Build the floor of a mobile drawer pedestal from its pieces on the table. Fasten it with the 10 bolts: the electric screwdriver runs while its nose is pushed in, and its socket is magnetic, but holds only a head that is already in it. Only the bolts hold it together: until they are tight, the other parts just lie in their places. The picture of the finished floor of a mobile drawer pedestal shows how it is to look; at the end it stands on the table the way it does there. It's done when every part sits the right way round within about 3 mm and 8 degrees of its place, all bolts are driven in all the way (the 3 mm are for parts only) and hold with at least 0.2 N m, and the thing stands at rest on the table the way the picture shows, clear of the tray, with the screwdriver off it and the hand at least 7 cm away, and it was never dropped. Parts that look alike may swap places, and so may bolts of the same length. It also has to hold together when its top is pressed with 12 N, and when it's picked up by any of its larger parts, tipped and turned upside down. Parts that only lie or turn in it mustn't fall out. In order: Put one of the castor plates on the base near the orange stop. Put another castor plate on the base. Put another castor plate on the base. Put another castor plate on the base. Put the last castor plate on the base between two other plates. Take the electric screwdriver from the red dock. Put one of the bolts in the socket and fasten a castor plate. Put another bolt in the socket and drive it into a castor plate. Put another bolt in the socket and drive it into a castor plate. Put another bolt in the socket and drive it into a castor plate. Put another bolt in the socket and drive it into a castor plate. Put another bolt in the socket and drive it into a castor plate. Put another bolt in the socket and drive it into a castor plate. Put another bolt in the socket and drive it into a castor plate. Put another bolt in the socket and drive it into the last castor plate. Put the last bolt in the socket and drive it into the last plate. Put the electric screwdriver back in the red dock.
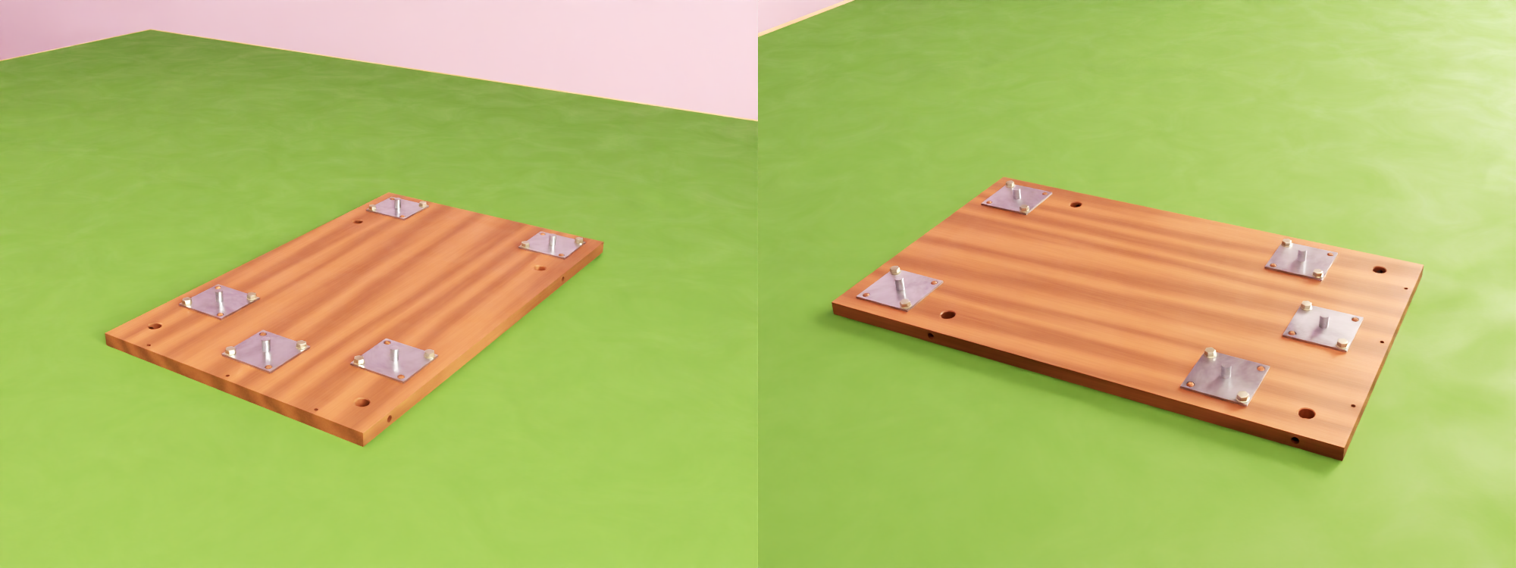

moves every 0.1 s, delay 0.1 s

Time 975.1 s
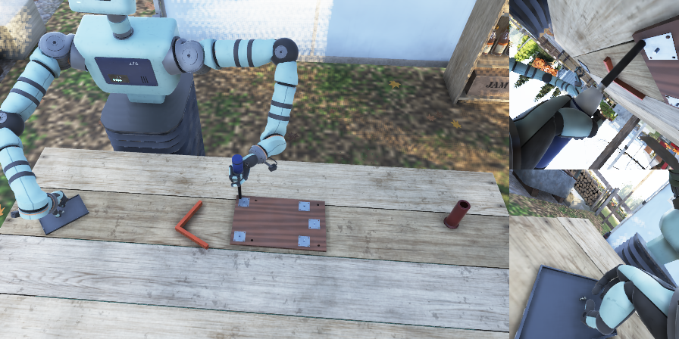C551 R333781431499600504501496600005t514527591i515552592m506537562e305715471 L482749435484506401598488484000t531445586i517470560m505472560e522681516

Lm499491488
hold
L500501501
Li501493483
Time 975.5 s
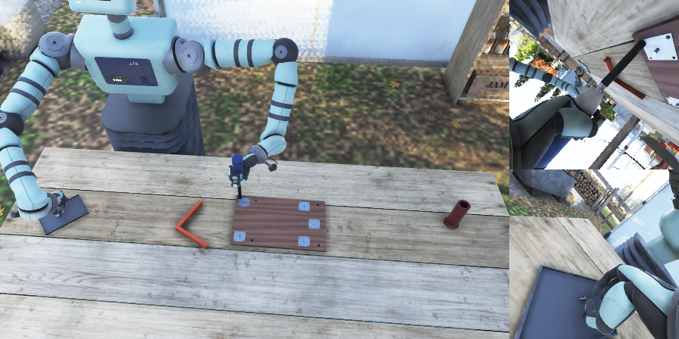C551 R333781431499600504501496600005t514527591i515552592m506537562e305715471 L482749435484506401598488484000t530445586i517470560m504472560e522681516

L500501502
L499501502
hold
hold
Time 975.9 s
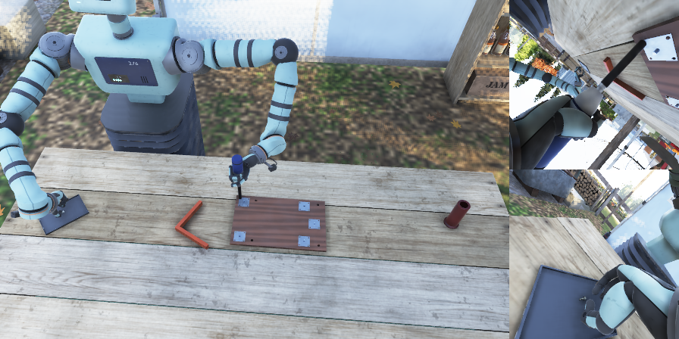C551 R333781431499600504501496600005t514527591i515552592m506537562e305714471 L482750435485506401598488484000t530445586i516470560m504472560e522681516

Lm501491488
hold
hold
hold
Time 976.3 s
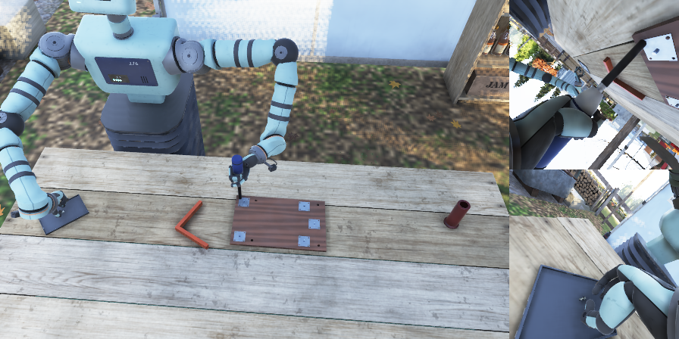C551 R333781431499600504501496600005t514527591i515552592m506537562e305714471 L482750435485506401598488484000t530445586i516471560m505472560e522681516

hold
hold
hold
hold
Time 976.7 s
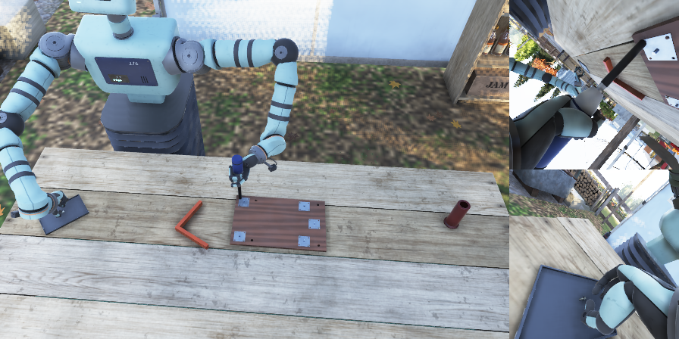C551 R333781431499600504501496600005t514527591i515552592m506537562e305714471 L482750435485506401598488484000t530445586i516470560m505472560e522681516

hold
hold
hold
hold
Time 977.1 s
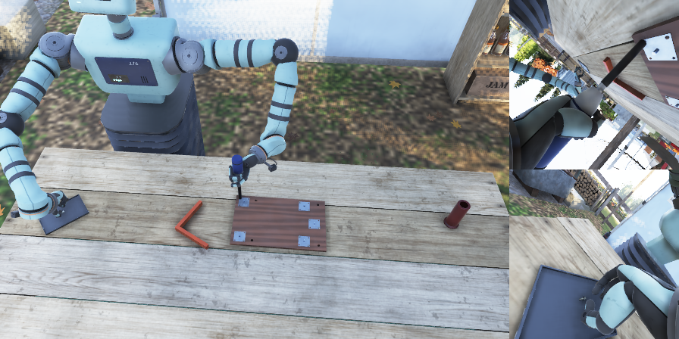C551 R333781431499600504501496600005t514527591i515552592m506537562e305714471 L482750435484506401598488484000t530445586i516470560m505472560e522681516

L501501499502500502500
L504501495506500504500
L506502490510499506500m500490488
L507504486513499508500t498492495
